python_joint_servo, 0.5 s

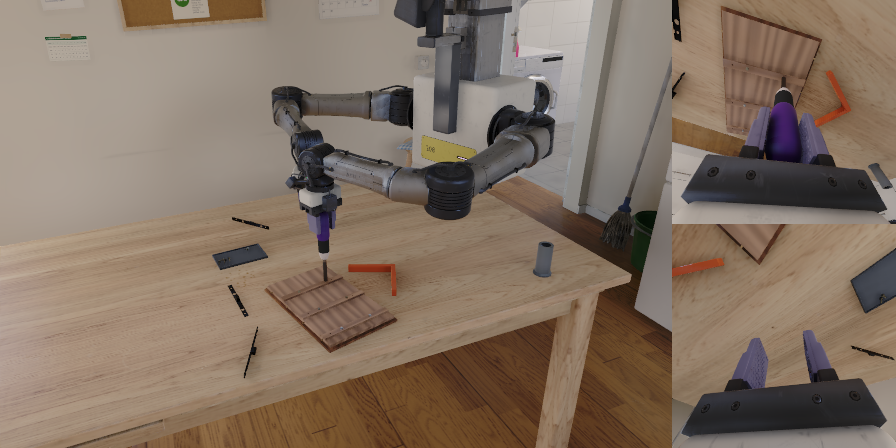R joints 95 45 -100 119 90 -83 23, 448 -180 175, 0 0 -100, 76 -65 0, 46. L joints 85 14 -84 88 85 -94 -15, 533 -12 189, 0 -1 -100, -100 -2 0, 34. Torso joints 431. Base. Camera 1201 984 763, -52 -73 -43, -80 60 -4
right.servo_j([1.660, 0.793, -1.746, 2.073, 1.573, -1.443, 0.409])
right.gripper.move(0.046)
left.servo_j([1.485, 0.240, -1.472, 1.528, 1.492, -1.636, -0.266])
left.gripper.move(0.034)
torso.move(0.431)
base.move(0.000, 0.000, 0.000)

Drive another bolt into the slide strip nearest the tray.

right.servo_j([1.660, 0.794, -1.746, 2.074, 1.574, -1.443, 0.410])
left.servo_j([1.480, 0.238, -1.478, 1.529, 1.483, -1.631, -0.264])
left.gripper.move(0.001)
